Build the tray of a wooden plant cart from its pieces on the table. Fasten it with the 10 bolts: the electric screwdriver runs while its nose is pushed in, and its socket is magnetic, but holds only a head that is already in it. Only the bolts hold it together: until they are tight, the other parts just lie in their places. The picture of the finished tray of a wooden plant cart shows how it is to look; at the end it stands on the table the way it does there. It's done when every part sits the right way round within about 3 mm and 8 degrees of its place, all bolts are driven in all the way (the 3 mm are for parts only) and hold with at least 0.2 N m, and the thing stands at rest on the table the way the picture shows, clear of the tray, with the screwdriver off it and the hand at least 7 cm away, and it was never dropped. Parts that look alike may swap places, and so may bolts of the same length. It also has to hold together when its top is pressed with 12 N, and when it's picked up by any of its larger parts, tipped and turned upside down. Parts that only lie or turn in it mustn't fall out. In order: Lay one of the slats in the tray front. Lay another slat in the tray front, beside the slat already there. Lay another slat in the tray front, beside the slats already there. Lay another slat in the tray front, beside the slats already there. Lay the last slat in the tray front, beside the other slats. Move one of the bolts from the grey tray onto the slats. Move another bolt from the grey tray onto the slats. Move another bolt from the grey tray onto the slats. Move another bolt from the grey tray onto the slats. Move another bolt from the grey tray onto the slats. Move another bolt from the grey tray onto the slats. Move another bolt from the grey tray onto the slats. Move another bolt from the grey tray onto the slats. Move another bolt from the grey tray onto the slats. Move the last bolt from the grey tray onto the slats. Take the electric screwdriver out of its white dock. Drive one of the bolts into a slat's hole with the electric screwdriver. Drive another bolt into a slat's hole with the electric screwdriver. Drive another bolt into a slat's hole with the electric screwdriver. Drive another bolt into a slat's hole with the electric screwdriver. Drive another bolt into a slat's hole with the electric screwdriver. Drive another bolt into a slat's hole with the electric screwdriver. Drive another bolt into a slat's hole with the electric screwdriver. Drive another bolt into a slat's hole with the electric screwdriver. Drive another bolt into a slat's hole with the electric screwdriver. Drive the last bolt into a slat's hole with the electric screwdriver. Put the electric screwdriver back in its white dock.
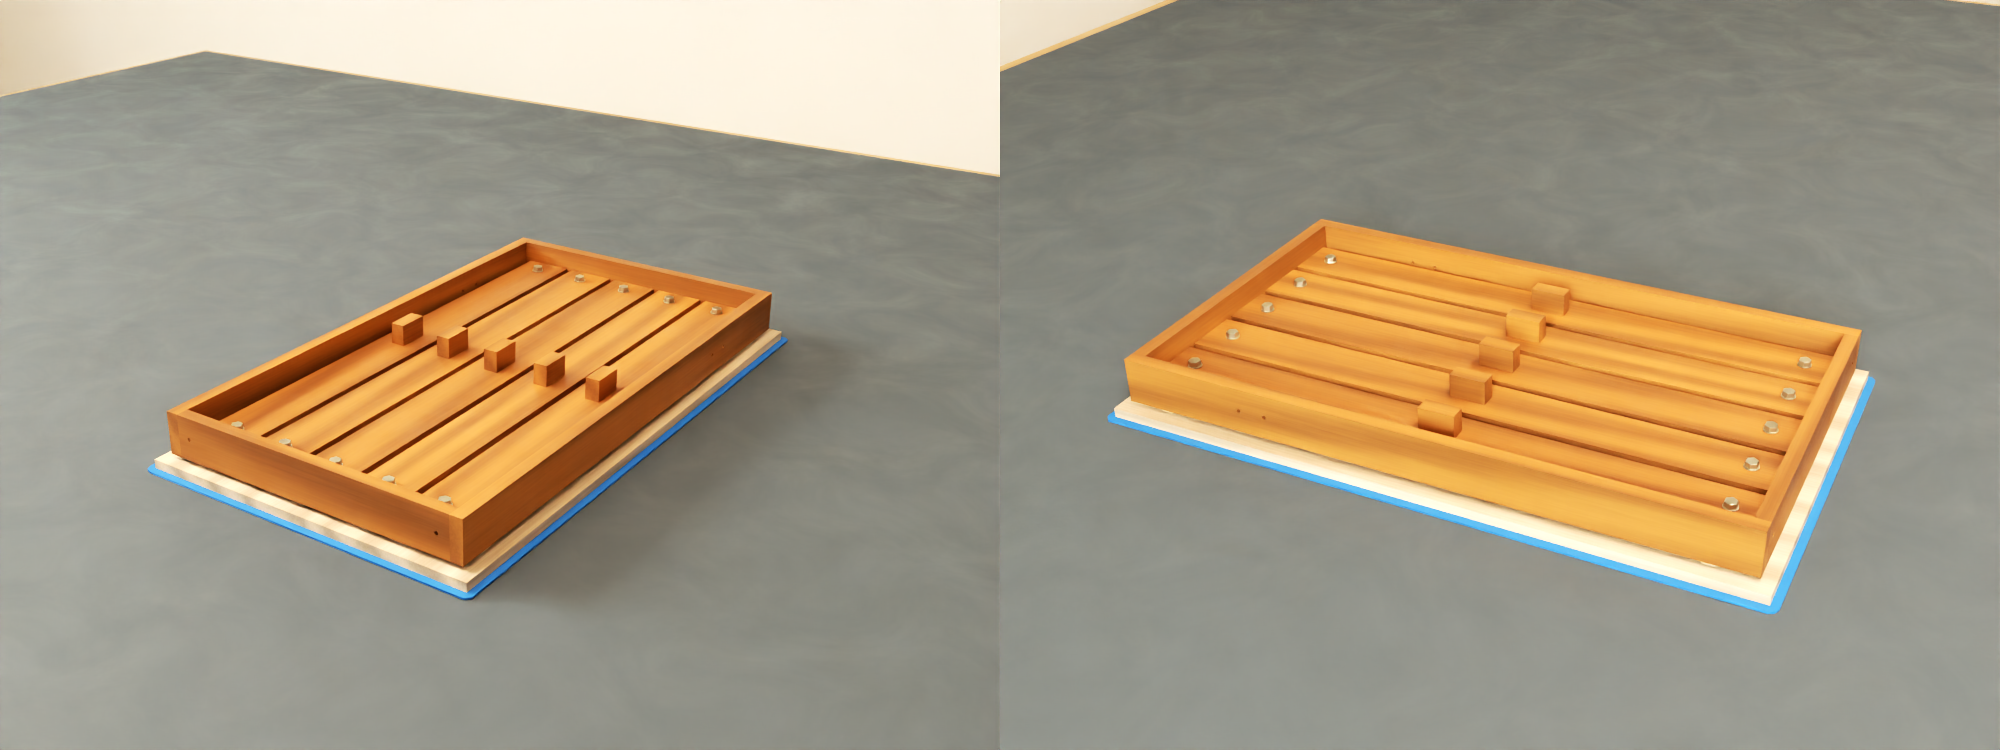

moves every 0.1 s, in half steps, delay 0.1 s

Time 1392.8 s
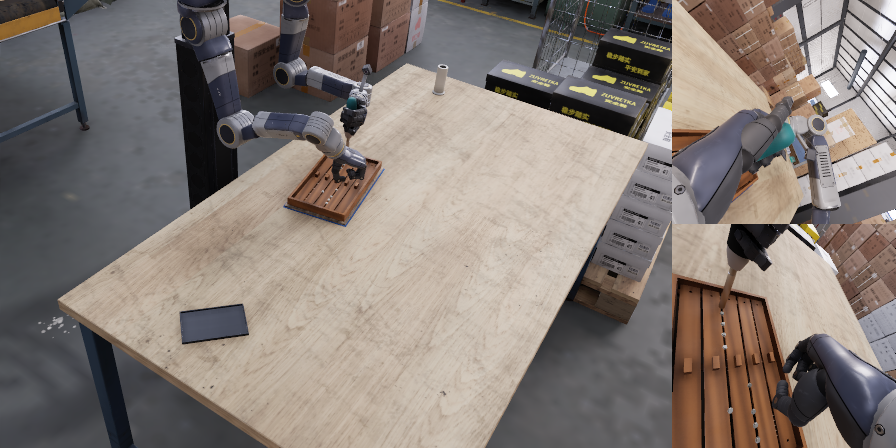C538 R524763629500600500588500547004t518533606i518561608m506544575r490540566l479539560e443739653 L515726664425480437436496577000t565404578i521455588m505462581r489464576l470445579e475745764

hold
hold
hold
hold
hold
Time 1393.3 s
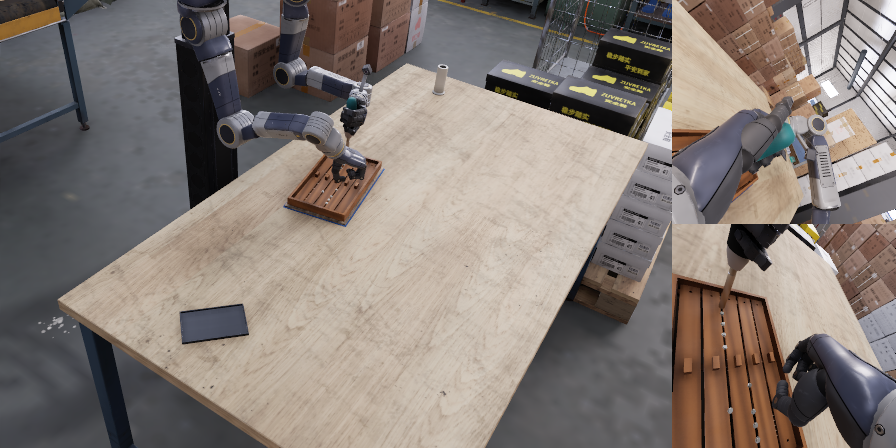C538 R524763629500600500588500547004t518533606i518561608m506544575r490540566l479539560e443739653 L515726664425480437436496577000t565404578i521455588m505462581r489464576l470445579e475745764

hold
hold
hold
hold
hold
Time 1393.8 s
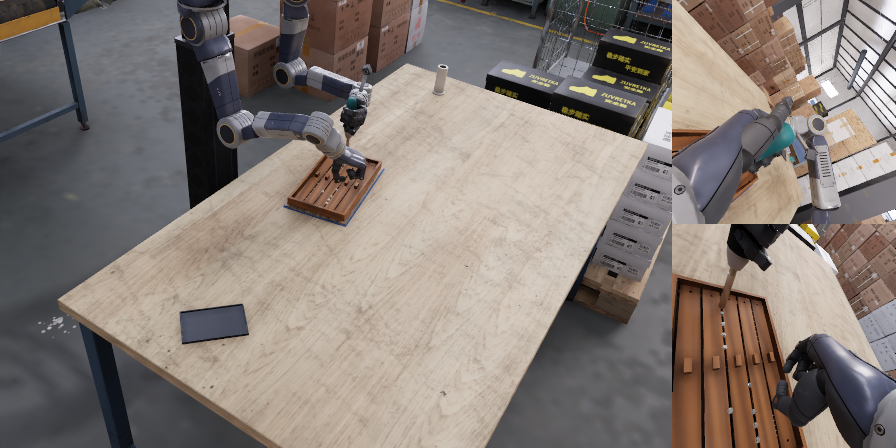C538 R524763629500600500588500547004t518533606i518561608m506544575r490540566l479539560e443739653 L515726664425480437436496577000t565404578i521455588m505462581r489464576l470445579e475745764

hold
hold
hold
hold
hold
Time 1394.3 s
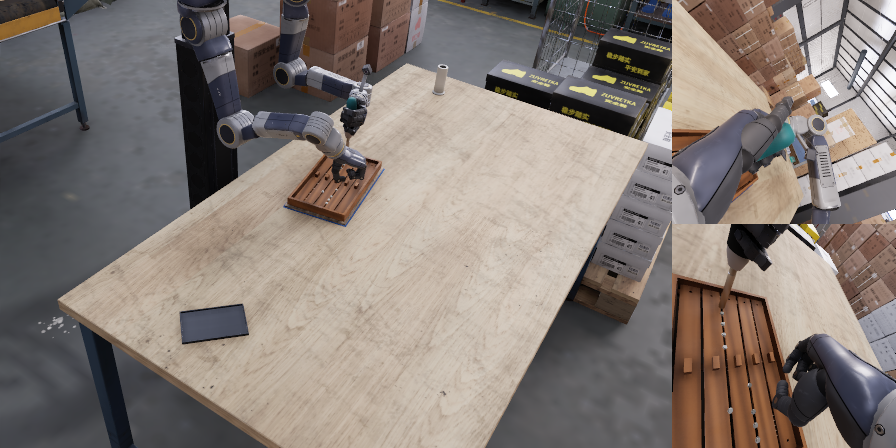C538 R524763629500600500588500547004t518533606i518561608m506544575r490540566l479539560e443739653 L515726664425480437436496577000t565404578i521455588m505462581r489464576l470445579e475745764

hold
hold
hold
hold
hold
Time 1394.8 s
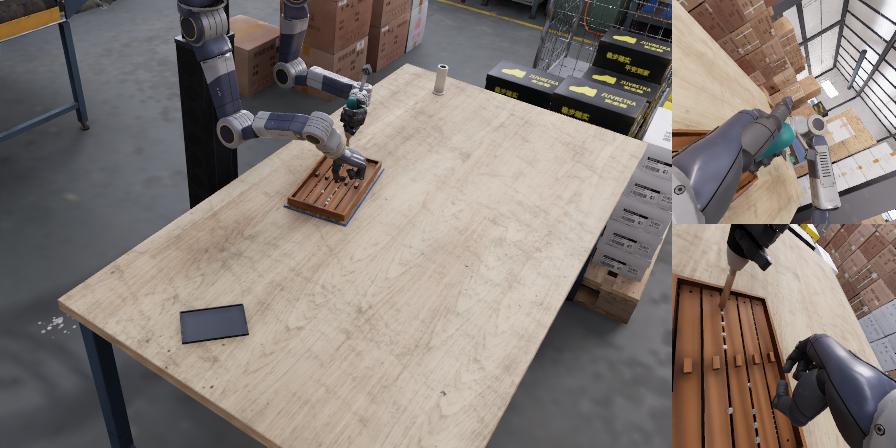C538 R524763629500600500588500547004t518533606i518561608m506544575r490540566l479539560e443739653 L515726664425480437436496577000t565404578i521455588m505462581r489464576l470445579e475745764

hold
hold
hold
hold
hold
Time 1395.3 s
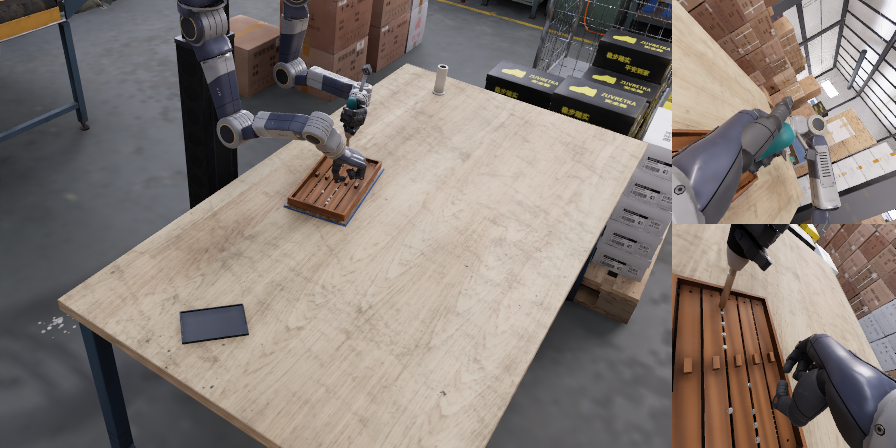C538 R524763629500600500588500547004t518533606i518561608m506544575r490540566l479539560e443739653 L515726664425480437436496577000t565404578i521455588m505462581r489464576l470445579e475745764

hold
hold
hold
hold
hold
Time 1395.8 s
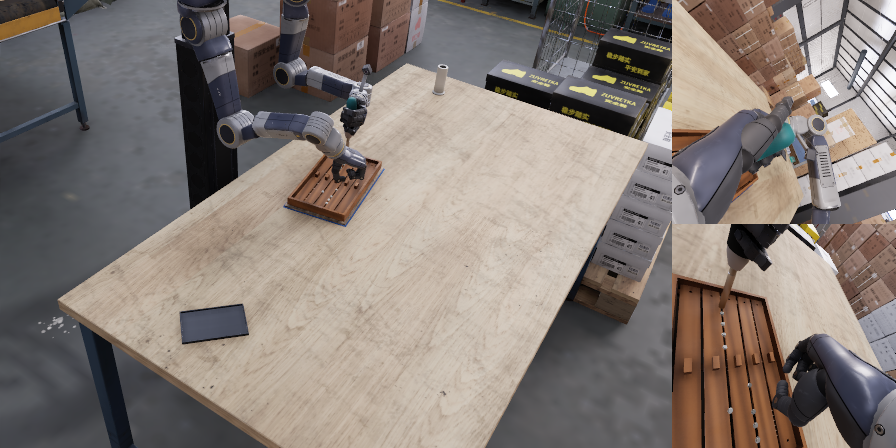C538 R524763629500600500588500547004t518533606i518561608m506544575r490540566l479539560e443739653 L515726664425480437436496577000t565404578i521455588m505462581r489464576l470445579e475745764

hold
hold
hold
hold
hold
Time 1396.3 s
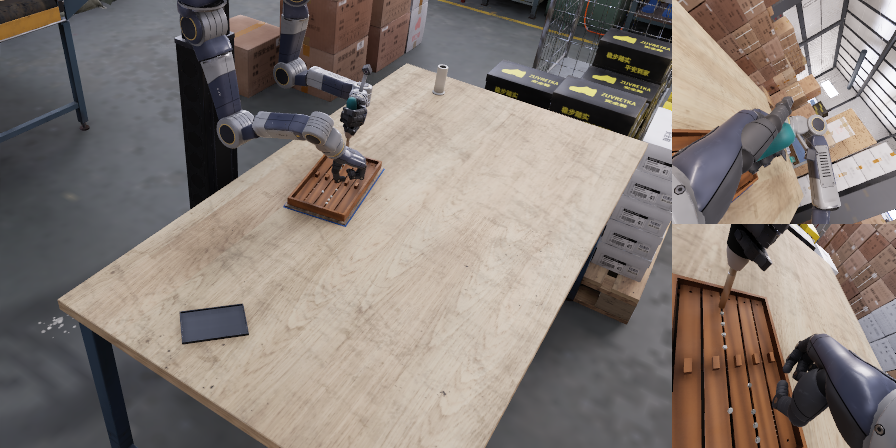C538 R524763629500600500588500547004t518533606i518561608m506544575r490540566l479539560e443739653 L515726664425480437436496577000t565404578i521455588m505462581r489464576l470445579e475745764

hold
hold
hold
hold
hold
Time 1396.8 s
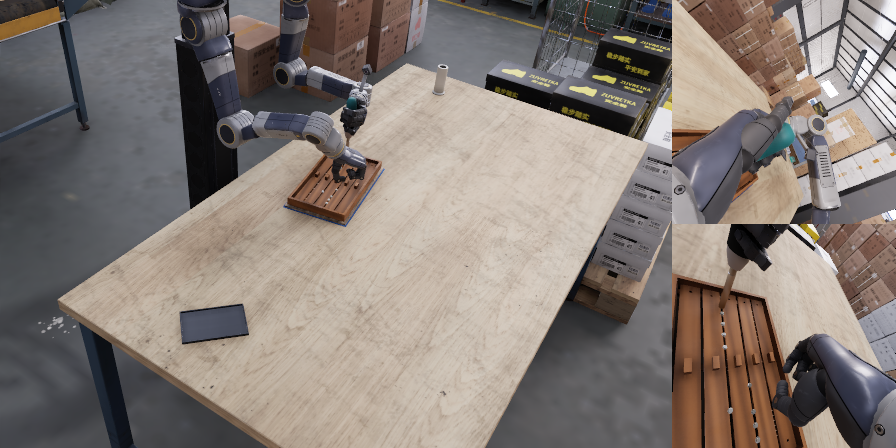C538 R524763629500600500588500547004t518533606i518561608m506544575r490540566l479539560e443739653 L515726664425480437436496577000t565404578i521455588m505462581r489464576l470445579e475745764

hold
hold
hold
hold
hold
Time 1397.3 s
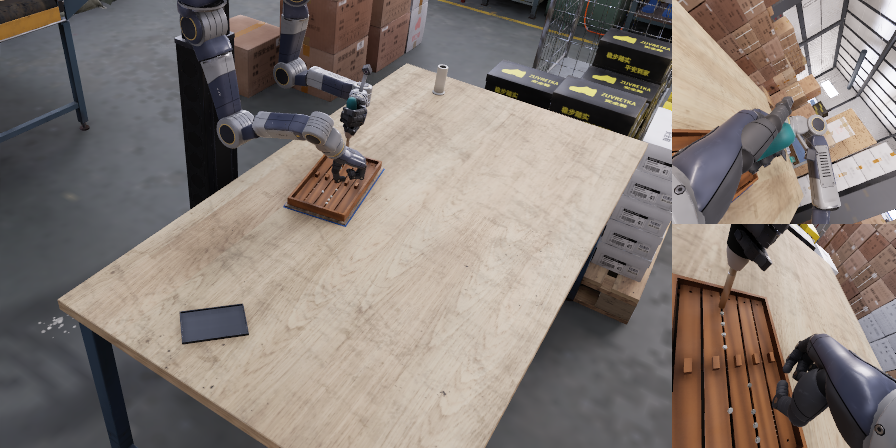C538 R524763629500600500588500547004t518533606i518561608m506544575r490540566l479539560e443739653 L515726664425480437436496577000t565404578i521455588m505462581r489464576l470445579e475745764

hold
hold
hold
hold
hold
